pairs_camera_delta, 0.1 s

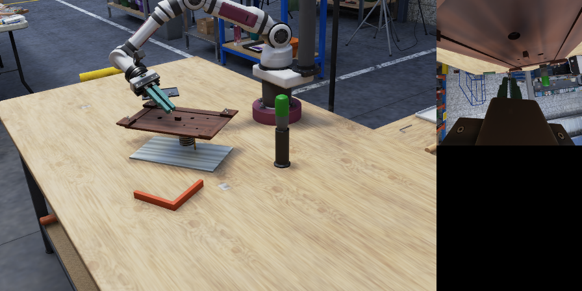R -139 -106 1338, 64 66 -40, 76 -48 44, 6. Camera 667, -6 -89 -45

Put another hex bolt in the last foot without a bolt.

position x=+42 y=+9 z=-28 rotation rx=-8.7 ry=-6.1 rz=-5.0 grip=-6
